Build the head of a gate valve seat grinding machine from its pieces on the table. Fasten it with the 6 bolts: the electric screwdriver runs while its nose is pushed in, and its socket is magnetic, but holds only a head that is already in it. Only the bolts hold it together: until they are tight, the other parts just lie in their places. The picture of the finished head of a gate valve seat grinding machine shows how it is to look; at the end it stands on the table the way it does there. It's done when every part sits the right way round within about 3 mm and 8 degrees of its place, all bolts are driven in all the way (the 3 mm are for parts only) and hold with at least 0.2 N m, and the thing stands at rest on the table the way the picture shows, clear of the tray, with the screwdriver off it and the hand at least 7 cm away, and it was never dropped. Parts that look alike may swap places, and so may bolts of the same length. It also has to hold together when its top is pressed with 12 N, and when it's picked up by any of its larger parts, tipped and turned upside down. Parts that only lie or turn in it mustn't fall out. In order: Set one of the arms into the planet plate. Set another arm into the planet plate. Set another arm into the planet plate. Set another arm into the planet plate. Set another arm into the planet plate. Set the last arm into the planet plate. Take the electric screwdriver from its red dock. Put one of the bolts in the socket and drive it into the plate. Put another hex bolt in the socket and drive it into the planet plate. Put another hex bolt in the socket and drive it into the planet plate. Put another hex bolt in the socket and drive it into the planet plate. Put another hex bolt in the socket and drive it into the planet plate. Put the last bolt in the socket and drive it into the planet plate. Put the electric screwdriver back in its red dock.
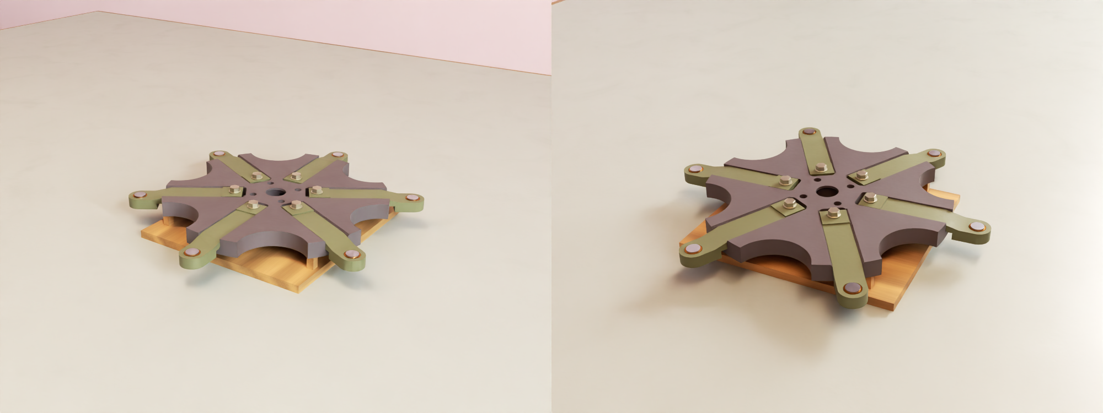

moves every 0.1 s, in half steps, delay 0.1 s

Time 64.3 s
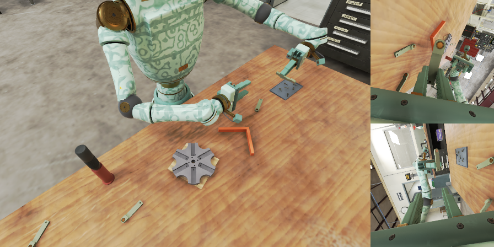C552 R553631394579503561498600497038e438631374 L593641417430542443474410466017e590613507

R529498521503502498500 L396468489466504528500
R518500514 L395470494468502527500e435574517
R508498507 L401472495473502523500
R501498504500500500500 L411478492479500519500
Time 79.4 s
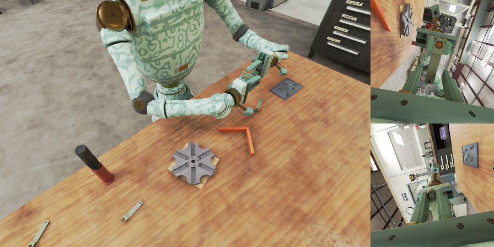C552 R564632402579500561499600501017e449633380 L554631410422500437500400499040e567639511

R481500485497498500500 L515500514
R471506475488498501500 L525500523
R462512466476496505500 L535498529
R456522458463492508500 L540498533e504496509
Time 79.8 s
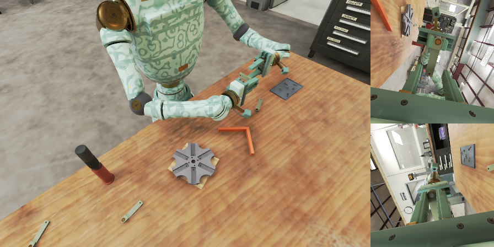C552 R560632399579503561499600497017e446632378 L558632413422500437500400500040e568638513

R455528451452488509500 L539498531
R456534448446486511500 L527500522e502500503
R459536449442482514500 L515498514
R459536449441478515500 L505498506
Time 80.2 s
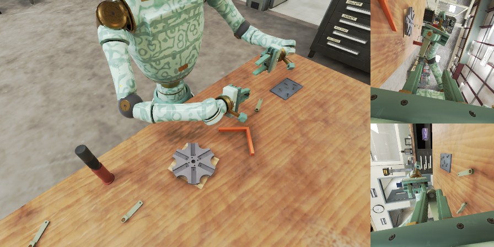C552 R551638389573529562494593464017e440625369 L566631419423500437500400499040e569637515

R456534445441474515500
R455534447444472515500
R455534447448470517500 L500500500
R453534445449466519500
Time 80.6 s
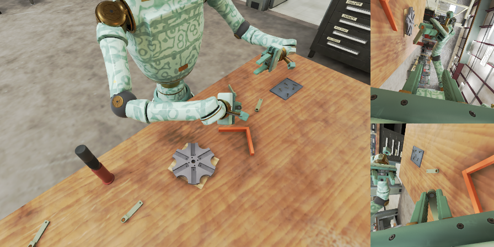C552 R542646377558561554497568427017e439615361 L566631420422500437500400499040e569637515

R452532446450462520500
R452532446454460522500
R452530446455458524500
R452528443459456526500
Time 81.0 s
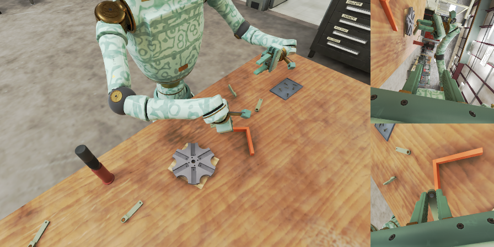C552 R531654365534585539512538408017e442607358 L566631420422500437500400499040e569637515

R453528445462458526500
R457530450467460525500
R463532458473464523500
R474534469480472520500
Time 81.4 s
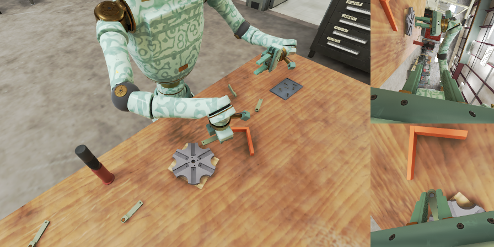C552 R521660353508598520537515408017e447603357 L567631420422500437500400499040e569637515

R484538482488482514500
R491538492495492506500
R497532500
R498522501
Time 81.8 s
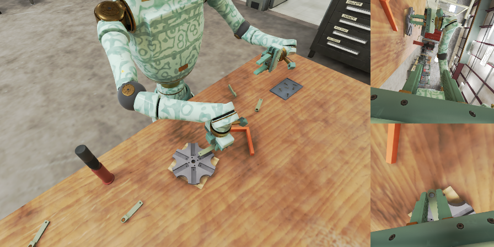C552 R517668347495599510549511413017e450604359 L567631420422500437500400499040e569637515

R500512500
hold
hold
hold
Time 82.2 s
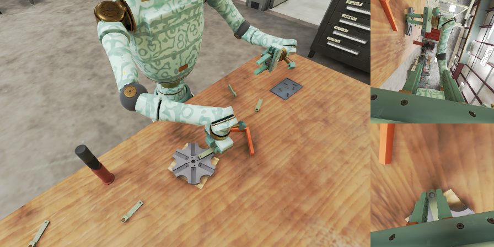C552 R517672347495599510549511413017e451606360 L567631420422500437500400499040e569637515

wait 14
R498500501
R498502501
R498504501499500498500
R500504500
R500504500
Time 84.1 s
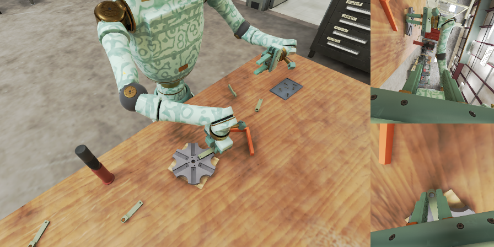C552 R517672348496599510549511413017e450606360 L567631420422500437500400499040e569637515

R500504500
R499502498
R499500498498500497500
R502500499494500495500
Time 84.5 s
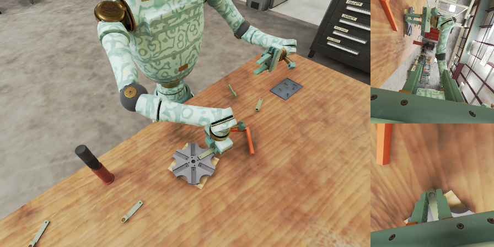C552 R517673347496599509549510413017e451607360 L567631420422500437500400500040e569637515

R500502500491500494500 L498498501
R500502500491500494500
R500502500492500496500
R500500500493500498500
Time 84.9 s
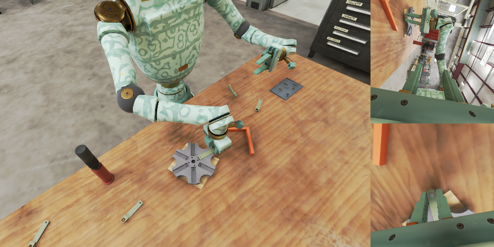C552 R517674347500600504549503413017e448608360 L566631420422500437500400500040e569637515

R498500501496500498500
hold
R500498500
hold
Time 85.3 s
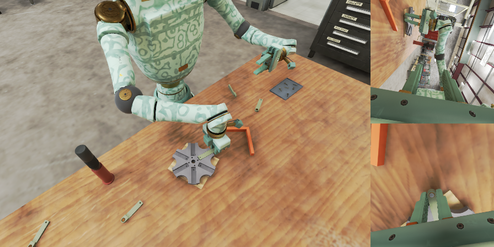C552 R517674347501600501549500413017e446608359 L566631420422500437500400499040e569637515

hold
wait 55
R498500501
R498502501
hold
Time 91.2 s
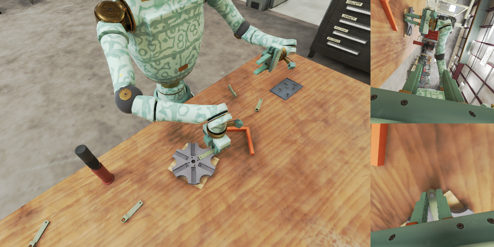C552 R517674347501600501549500413017e446608360 L566631420422500437500400499040e569637515

R500502500
R500500500
R500500500502500499515
R500500500502500499514
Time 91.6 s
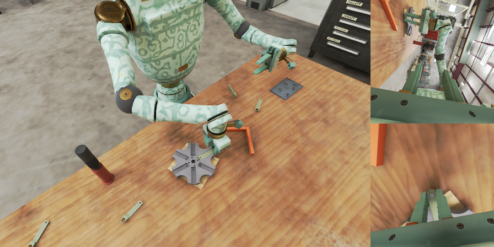C552 R517675347501600500549500413017e447608360 L566631420422500437500400500040e569637515

hold
hold
hold
R498498501
R498494501
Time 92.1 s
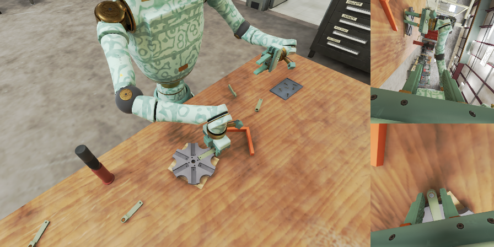C552 R517675347502600501549500413031e446608360 L566631420422500437500400499040e569637515

R498484501
R496470501
R488456501e484472485
R471448505
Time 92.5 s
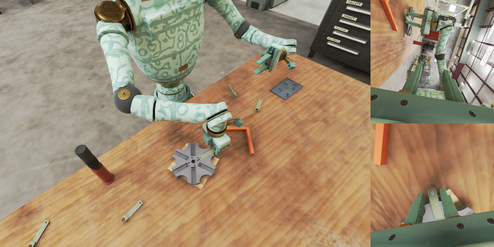C552 R517672347502600501549500413031e445607359 L567631420422500437500400499040e569637515

R450444507498500501500
R437450510500500503500
R431460512
R440474513
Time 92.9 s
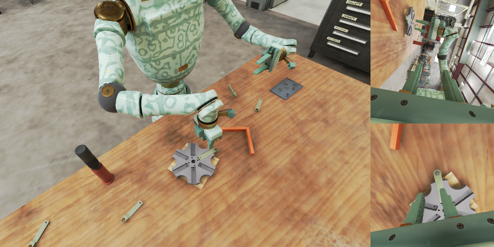C552 R508660348501600500549499413031e435600354 L566631420422500437500400500040e569637515

R457484510500500503500
R476492505
R490496503501500502500
hold
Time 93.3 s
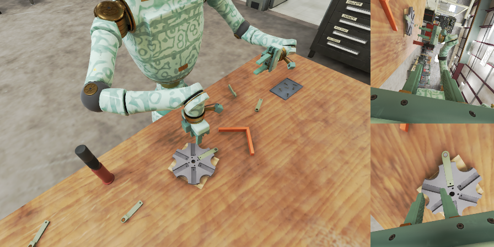C552 R498656350500600500549499413031e426597353 L566631420422500437500400500040e569637515

hold
hold
R500500500
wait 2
B501496500
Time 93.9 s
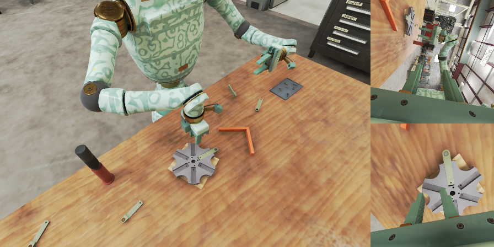C552 R498656350500600500549500413031e426597353 L566631420422500437500400499040e569637515

B502487500
B503476500
B505465500
B507455500
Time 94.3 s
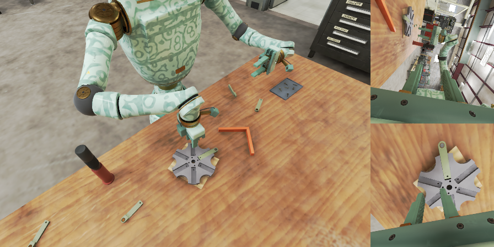C552 R493656345500600500549500413031e422597349 L562631415422500437500400500040e565637511

B508448500
B509442500
B510437500
B510435500
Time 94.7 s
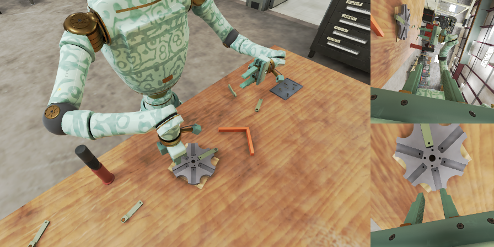C552 R477656327500600500549500413031e407597332 L546631397422500437500400500040e551637495

B509436500
B509439500
B508444500
B507451500
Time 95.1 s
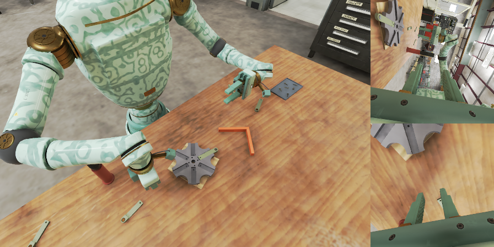C552 R458656307500600500549500413031e388597312 L527631377422500437500400499040e532637474

B506460500
B505470500
B503481500
hold
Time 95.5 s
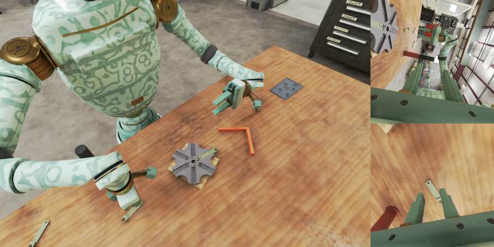C552 R447656295500600501549500413031e376597299 L516631364422500437500400499040e520637461

hold
hold
hold
hold
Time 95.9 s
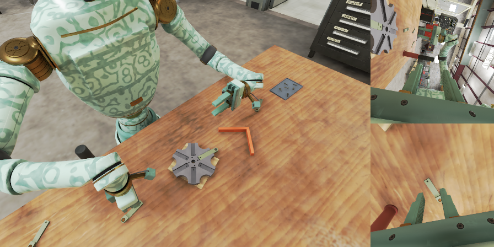C552 R447656295500600500549500413031e375597297 L516631364422500437500400500040e518637459

hold
hold
hold
hold
hold
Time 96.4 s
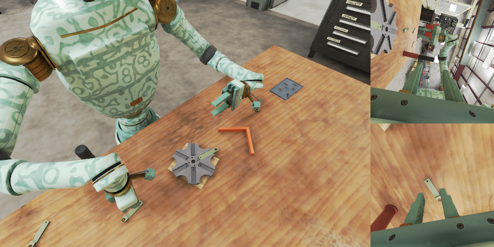C552 R447656294500600500549500413031e375597297 L515631364422500437500400499040e518637459

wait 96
R498500501500498500505
R496504501500492500500
R493508500500484500500
R487516500500474500500
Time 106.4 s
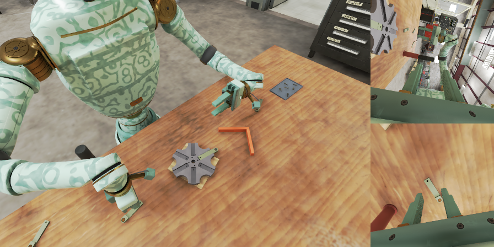C552 R447657295500600500551500414036e375597297 L516631364422500437500400499040e518637459

R484526499500468500500
R484536502500468500500
R486542501500472500500
R491540502500482500505
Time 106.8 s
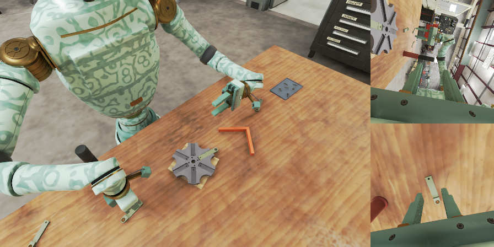C552 R444662294500600501568501427036e372601298 L515631364422500437500400499040e518637459

R496536501499492498500
R500526500
R500516500500500500497
hold
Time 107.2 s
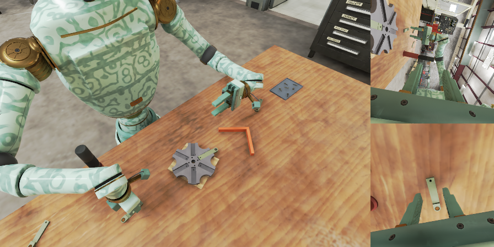C552 R443670294500600500575500433041e371605300 L515631364422500437500400499040e518637459

hold
hold
hold
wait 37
R500502500
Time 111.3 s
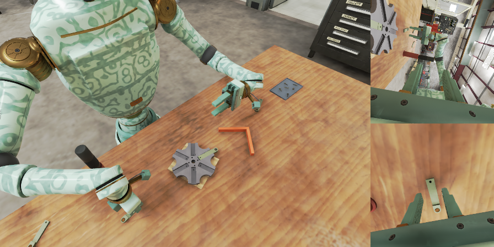C552 R443671294500600501574500433038e371605300 L516631364422500437500400499040e518637459

R500508500
R498518501
R497526500499500498500
R499528498
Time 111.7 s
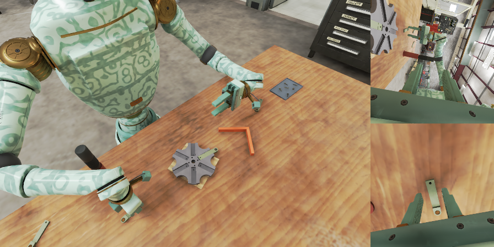C552 R443674294500600501574500433038e372606301 L516631364422500437500400499040e518637459

R500524500
R501514502
R498506501
R498502501
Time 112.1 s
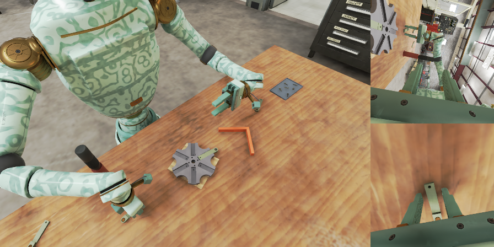C552 R443678294501600500574500433038e372609302 L516631364422500437500400499040e518637459

hold
hold
R500498500500500500462
hold
hold
